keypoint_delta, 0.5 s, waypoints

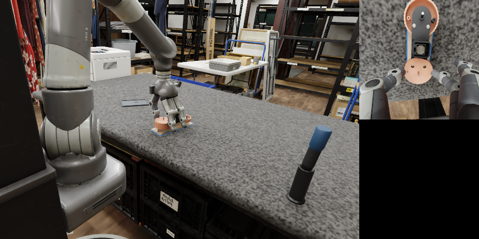R -45 369 854, 4 100 -1, 69 -4 -72, 62, tips 0 -45 176, 30 95 177, 0 40 178, -30 94 176. Base. Camera 427, 3 40 92, 100 -7 0

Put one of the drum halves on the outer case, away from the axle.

R500502500497501503503500497t500498500i500500500m500503500r500501500 B500500500
